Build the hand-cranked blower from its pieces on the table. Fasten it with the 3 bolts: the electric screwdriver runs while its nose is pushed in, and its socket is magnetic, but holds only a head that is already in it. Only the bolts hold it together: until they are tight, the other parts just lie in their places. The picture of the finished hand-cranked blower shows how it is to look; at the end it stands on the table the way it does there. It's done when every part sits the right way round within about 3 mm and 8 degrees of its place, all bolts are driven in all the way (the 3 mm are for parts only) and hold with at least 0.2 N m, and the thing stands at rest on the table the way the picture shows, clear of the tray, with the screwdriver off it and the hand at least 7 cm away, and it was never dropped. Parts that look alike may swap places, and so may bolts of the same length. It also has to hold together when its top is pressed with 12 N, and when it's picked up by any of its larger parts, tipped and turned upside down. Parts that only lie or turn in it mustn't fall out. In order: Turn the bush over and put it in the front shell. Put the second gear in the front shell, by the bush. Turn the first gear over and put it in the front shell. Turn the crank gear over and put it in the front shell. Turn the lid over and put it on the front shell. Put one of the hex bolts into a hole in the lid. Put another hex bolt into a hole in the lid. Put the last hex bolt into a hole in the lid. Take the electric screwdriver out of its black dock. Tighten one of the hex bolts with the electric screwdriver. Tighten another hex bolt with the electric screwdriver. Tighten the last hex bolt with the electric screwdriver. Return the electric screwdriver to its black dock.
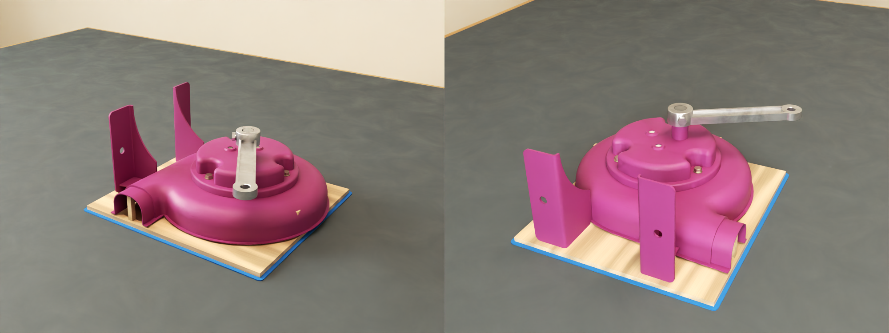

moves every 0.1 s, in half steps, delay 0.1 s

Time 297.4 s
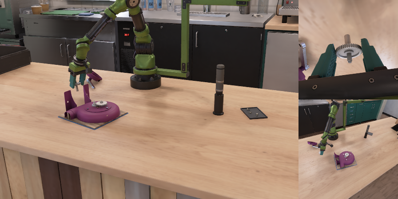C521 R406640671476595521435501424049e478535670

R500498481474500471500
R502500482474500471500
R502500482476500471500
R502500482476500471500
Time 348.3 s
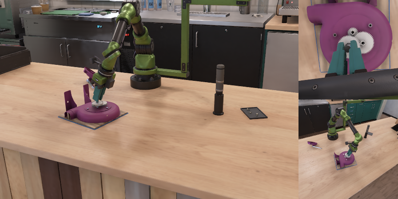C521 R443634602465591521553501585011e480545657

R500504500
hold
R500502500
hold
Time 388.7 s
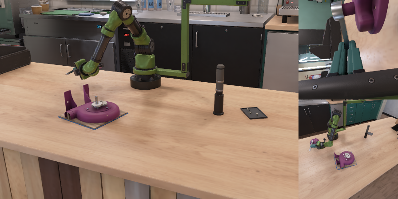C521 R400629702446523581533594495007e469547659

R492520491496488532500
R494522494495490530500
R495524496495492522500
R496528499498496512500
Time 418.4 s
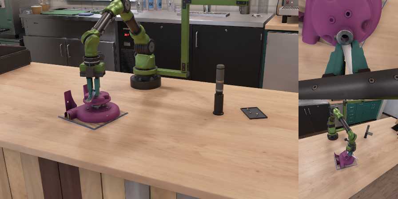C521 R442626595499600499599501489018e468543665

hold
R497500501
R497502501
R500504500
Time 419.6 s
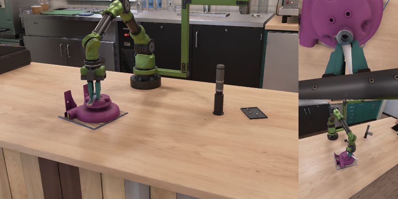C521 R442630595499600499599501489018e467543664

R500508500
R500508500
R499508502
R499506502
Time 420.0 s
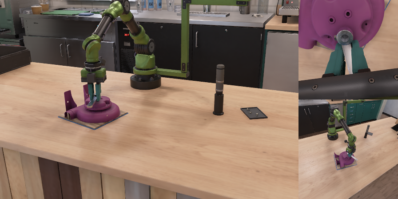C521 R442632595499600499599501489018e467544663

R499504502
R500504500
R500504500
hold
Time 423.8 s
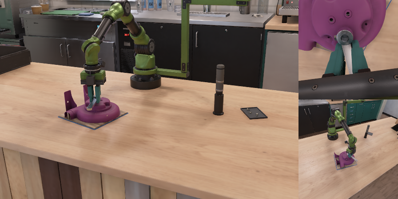C521 R442634595500600501599500488018e468546661

R500502500503500499500
R501500503502500501500
R501500504497500501500
R501498504494500500500
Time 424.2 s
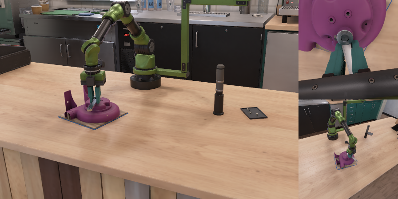C521 R442634595499600502599501489018e468546660

hold
R499496502500500500500
R499498502
R499502502
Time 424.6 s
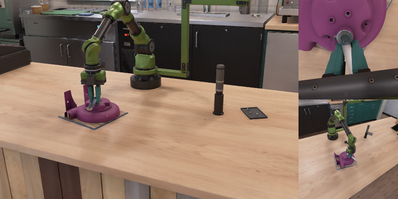C521 R442634595499600499599500489018e468545662

hold
hold
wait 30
R499502502500500500514
R499502502500500500512
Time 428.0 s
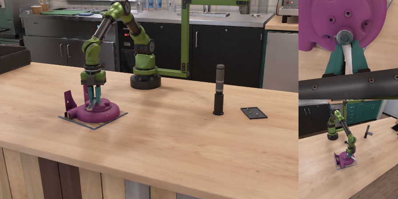C521 R442634595500600499599500489018e468545662

hold
hold
hold
hold
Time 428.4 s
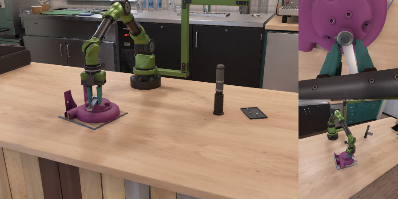C521 R442635595500600499599500489030e468545662

R501498498
R501494498
R500488500
R500480500
R500472500
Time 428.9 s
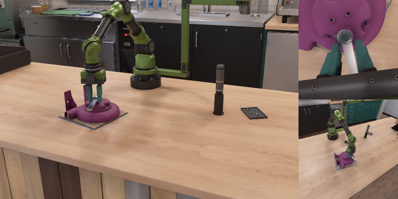C521 R442633595499600499599500489030e468545662

R500466500
R500466500
R500468500
R500474500
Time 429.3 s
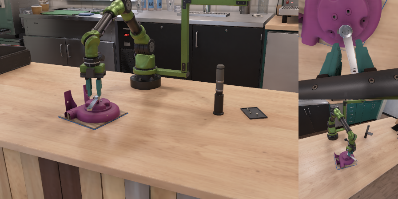C521 R442626595500600499599500489030e469543664

hold
hold
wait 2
Re508500496
hold
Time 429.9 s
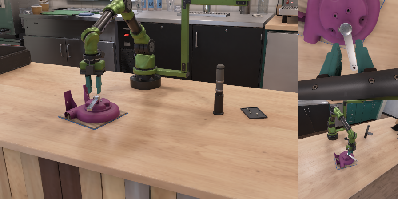C521 R442623595500600499599500489030e469542665

hold
hold
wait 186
R505498504500502500486
R515498511499504497500
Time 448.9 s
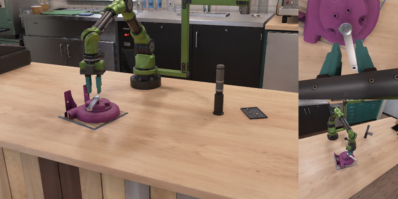C521 R442623595500600499599500489030e470542664

R531498522497508495500
R547500536498514493500
R567496548497520491500
R585494556495524488500
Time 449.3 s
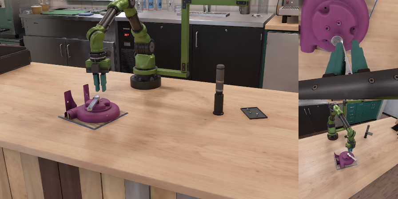C521 R450623601503600497598496481016e473538669

R591494562494526486500
R588496568496528486500
R583496564497528484500
R581498557497528482500
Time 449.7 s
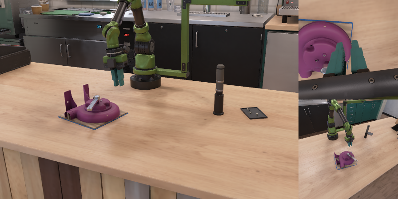C521 R469622615512599492591486462016e481529683

R577498549497530482500
R574500544498532480500
R576502539498532479500
R577504535500530479500
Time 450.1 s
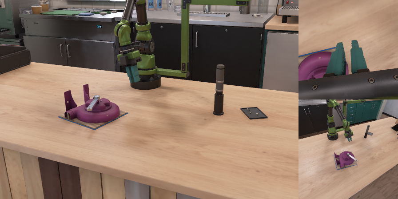C521 R485622625522596485577473443016e487524696

R576506532500530479500
R571510529501530477500
R568512524501530477500
R565510520503530478500
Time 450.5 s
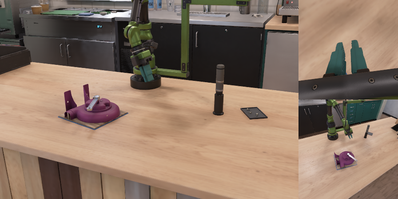C521 R501624632533592479557462427016e491523704

R564508518503530476500
R563506514503530476500
R565510508505528477500
R566514502506528475500
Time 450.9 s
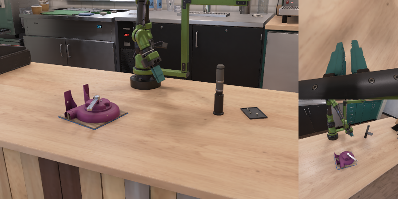C521 R515626635543586472533456416016e493523707

R568516498507528473500
R571516495507526473500
R572516491506526475500
R576516484507526473500
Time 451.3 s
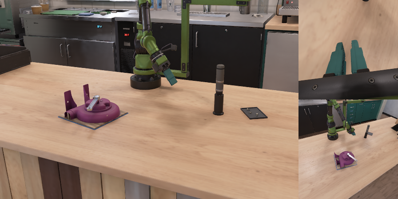C521 R530629634553578467507457410016e493523703

R582520480508524473500
R584522478509524471500
R588518475509524471500
R590516474509522471500
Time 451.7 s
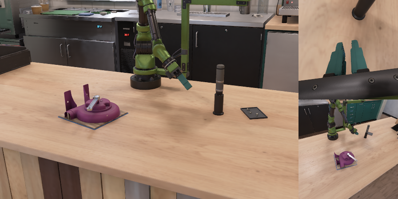C521 R547634630561569461482465408016e494526689

R595514471510520474500
R598516470510518474500
R599520472510516476500
R598522474508516475500
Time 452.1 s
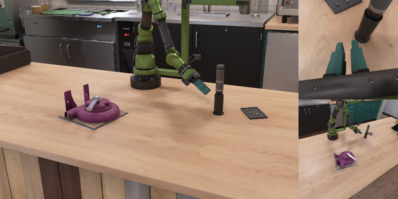C521 R568638625567560458463478410016e501532674

R599522472507514477500
R601522471509514478500
R597518472509512478500
R586514473508512482500
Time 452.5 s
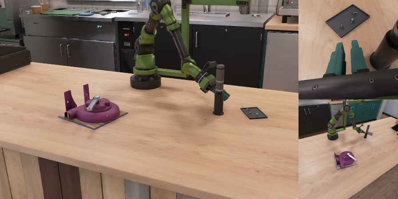C521 R589643619572552454451491413016e513543663

R568510477505510485500
R547508483504506489500
R526504489
R512500495
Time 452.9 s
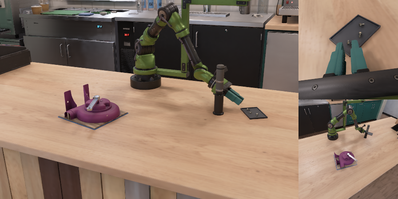C521 R602645615574547452446500416016e522551658

hold
hold
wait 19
R501502498
R508508494
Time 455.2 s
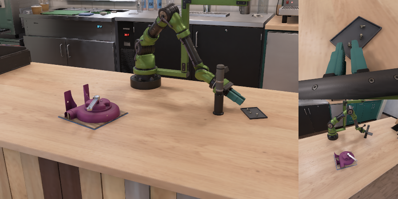C521 R603645615574547452446500416016e522552658

R516514490500498500500
R519516487
R519518487500498500500
R516514490
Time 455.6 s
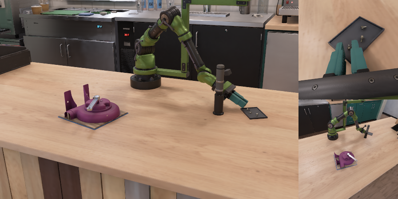C521 R606648613575547453447500415016e524555656

R513508492
R511506493
R510506495500500500496
hold
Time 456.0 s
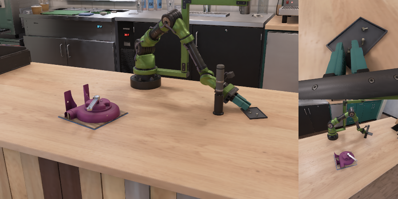C521 R609650611575547453447500415016e526558654

R503500499500500500496
hold
R500500500500500500497
hold
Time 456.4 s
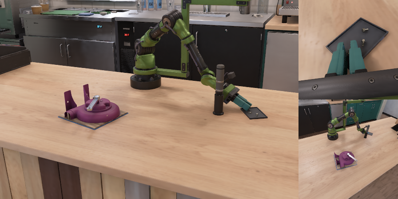C521 R609650611575547453447500415009e526559654

R500500500500500500497
hold
hold
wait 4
Re528492525
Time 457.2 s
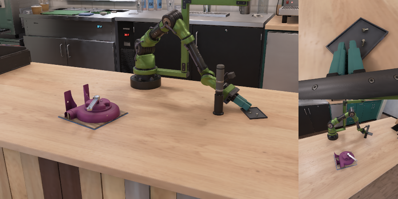C521 R609650611575547453447500415008e526559654

hold
hold
hold
hold
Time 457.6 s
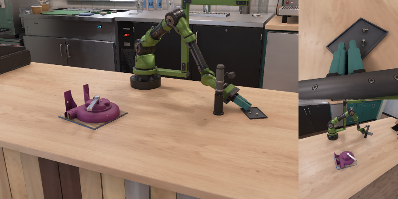C521 R609650611575547453447500415008e530557657

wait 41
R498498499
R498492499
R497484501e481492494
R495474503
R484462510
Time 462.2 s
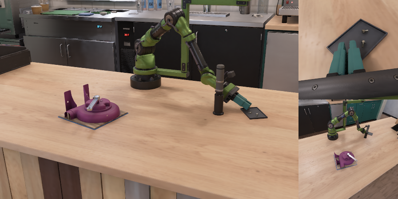C521 R609649611575547453447500415008e528556657

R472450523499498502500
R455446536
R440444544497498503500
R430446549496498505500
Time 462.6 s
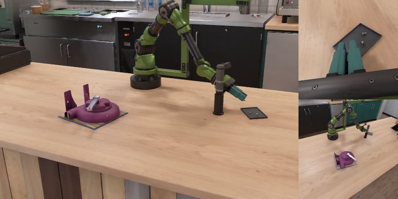C521 R603639615575547454448499415009e522547662

R425448552498496506505
R421450551498496508500
R416450547494494511500
R413452542491492514500
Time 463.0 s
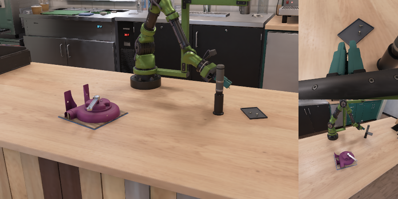C521 R587627626574549454450495414008e510533676

R413456537490490518500
R413464531489488522500
R412470525488486524500
R415474517488484525500
